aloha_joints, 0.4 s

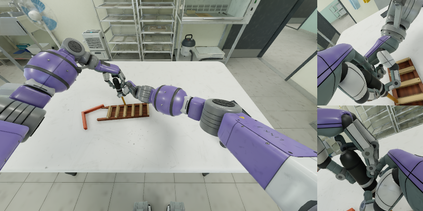R joints 87 3 -85 61 21 -16 117, 611 226 898, 2 87 -48, 100 -2 1, 15, tips 18 25 107, 18 65 107, 6 45 63, -10 43 56. L joints 86 36 -41 62 89 -82 -56, 610 217 944, 0 -7 -100, -36 93 -6, 22, tips 15 -24 124, 24 -61 125, 7 -61 125, -10 -43 56. Torso joints 430. Base. Head 0 50. Camera 162 -1 1308, 64 0 -77, 0 -100 0
[1.508, 0.633, -0.710, 1.074, 1.550, -1.423, -0.986, 0.23, 0.015, -0.024, 0.124, 0.024, -0.061, 0.125, 0.007, -0.061, 0.125, -0.010, -0.043, 0.056, 1.524, 0.048, -1.489, 1.067, 0.367, -0.284, 2.043, 0.15, 0.018, 0.025, 0.107, 0.018, 0.065, 0.107, 0.006, 0.045, 0.063, -0.010, 0.043, 0.056, 0.430, 0.000, 0.000, 0.000, 0.000, 0.873]

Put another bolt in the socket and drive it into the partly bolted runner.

[1.506, 0.629, -0.711, 1.068, 1.551, -1.421, -0.988, 0.07, 0.021, -0.048, 0.117, 0.022, -0.054, 0.122, 0.006, -0.049, 0.120, -0.010, -0.043, 0.056, 1.521, 0.034, -1.497, 1.037, 0.374, -0.273, 2.042, 0.00, 0.019, 0.045, 0.097, 0.022, 0.046, 0.097, 0.006, 0.045, 0.063, -0.010, 0.042, 0.056, 0.430, 0.000, 0.000, 0.000, 0.000, 0.872]
